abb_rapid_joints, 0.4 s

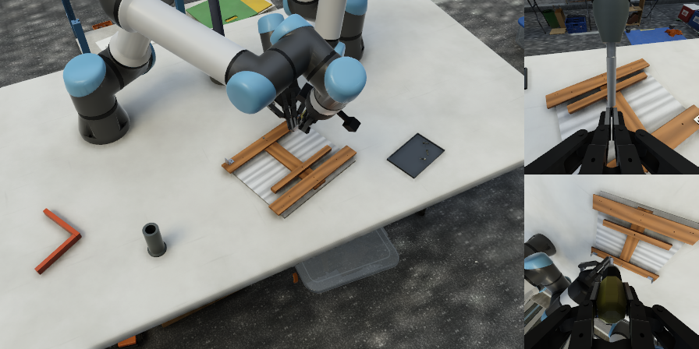R joints 26 32 62 66 72 -13, 504 31 251, -53 9 -84, 46 -80 -38, 32. L joints 46 21 142 208 117 -156, 384 52 105, 77 -14 -63, -18 -98 0, 2. Camera 1210 -422 1073, -56 26 -78, 43 90 -1
T_ROB_R: MoveAbsJ [26.1,31.6,62.0,65.9,71.6,-13.2], vmax, fine, tool0;
T_ROB_R: g_MoveTo 32.0;
T_ROB_L: MoveAbsJ [45.9,21.1,141.9,208.0,117.3,-155.7], vmax, fine, tool0;
T_ROB_L: g_MoveTo 1.9;

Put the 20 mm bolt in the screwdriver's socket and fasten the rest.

T_ROB_R: MoveAbsJ [26.2,31.9,61.4,65.4,71.9,-20.7], vmax, fine, tool0;
T_ROB_R: g_MoveTo 22.2;
T_ROB_L: MoveAbsJ [45.8,20.6,141.7,207.3,117.2,-155.8], vmax, fine, tool0;
T_ROB_L: g_MoveTo 0.0;
